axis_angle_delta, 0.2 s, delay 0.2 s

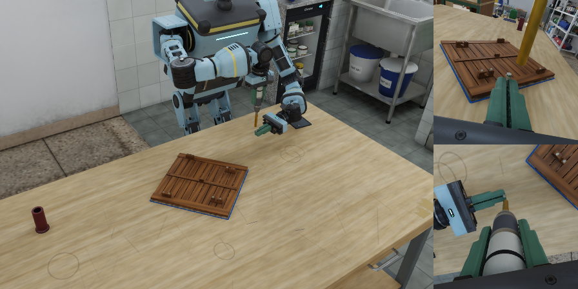R 441 -73 287, 1 0 -100, 2 -100 0, 31. L 450 -62 128, 5 -99 -15, -100 -5 0, 2. Base. Camera 1628 -1096 1143, -67 47 -57, 56 83 3

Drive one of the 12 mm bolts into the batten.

right position: 0.0 0.3 -0.2; rotation: 0.74 -0.66 -0.13 0.4; gripper: 0.1
left position: 0.0 0.0 0.0; gripper: 0.0
base: 0.0 0.0 0.0
